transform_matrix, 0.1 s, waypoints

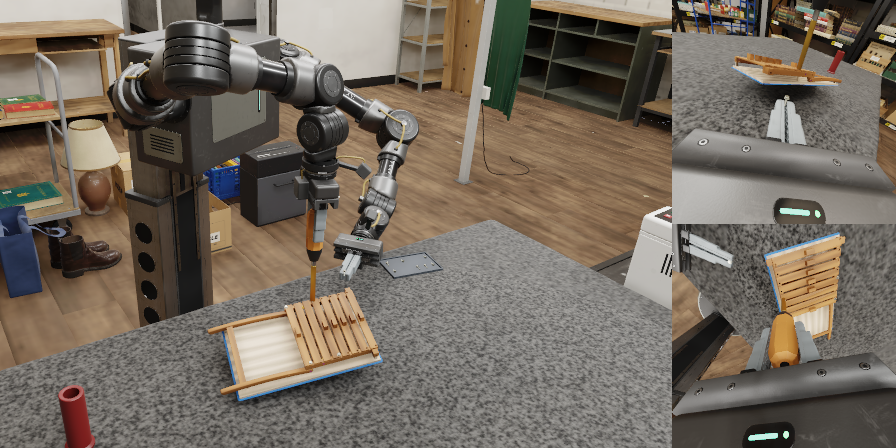R 486 -235 272, -2 -2 -100, 73 -69 -1, 31. L 487 -88 101, 17 -97 -16, -99 -17 0, 2. Base. Camera 1020 -1185 829, -41 80 -44, 88 48 5
right matrix: 0.685 0.728 -0.024 0.486 0.728 -0.685 -0.018 -0.235 -0.030 -0.005 -1.000 0.272; gripper: 0.031
left matrix: 0.028 -0.986 0.167 0.487 -0.159 -0.169 -0.973 -0.088 0.987 0.000 -0.162 0.101; gripper: 0.002
base: 0.000 0.000 0.000

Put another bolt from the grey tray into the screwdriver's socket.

right matrix: 0.680 0.734 -0.014 0.488 0.733 -0.680 -0.025 -0.117 -0.028 0.007 -1.000 0.296; gripper: 0.000
left matrix: 0.025 -0.984 0.176 0.487 -0.164 -0.178 -0.970 -0.087 0.986 -0.005 -0.166 0.101; gripper: 0.003
base: 0.000 0.000 0.001
